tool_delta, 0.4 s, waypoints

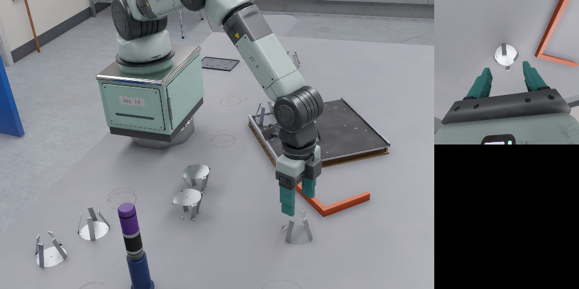R 123 714 910, 0 100 0, 66 0 75, 66. Camera 812, -4 52 85, 100 7 0

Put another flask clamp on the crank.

R500498502500500500500
